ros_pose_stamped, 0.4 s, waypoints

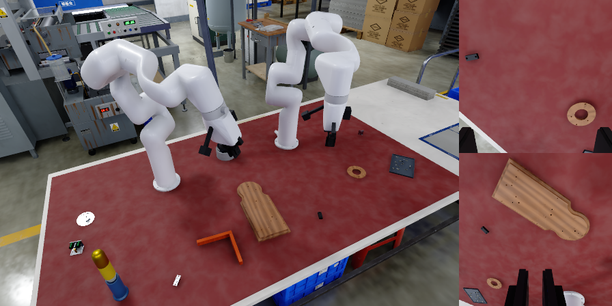R 405 -131 342, 5 30 -95, -88 -43 -18, 11. L 418 258 275, 1 1 -100, -79 61 0, 89. Camera 1057 -404 858, -74 30 -60, 41 91 -6
right_pose: {position: {x: 0.4046, y: -0.1305, z: 0.3422}, orientation: {x: -0.844, y: 0.515, z: 0.058, w: 0.142}}
right_gripper: {position: 0.0113}
left_pose: {position: {x: 0.4185, y: 0.2581, z: 0.2751}, orientation: {x: -0.443, y: 0.896, z: 0.004, w: 0.005}}
left_gripper: {position: 0.0890}

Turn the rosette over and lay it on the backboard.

right_pose: {position: {x: 0.4206, y: -0.1154, z: 0.3213}, orientation: {x: -0.633, y: 0.735, z: 0.155, w: 0.186}}
right_gripper: {position: 0.0004}
left_pose: {position: {x: 0.4344, y: 0.3272, z: 0.2104}, orientation: {x: -0.664, y: 0.747, z: 0.013, w: 0.011}}
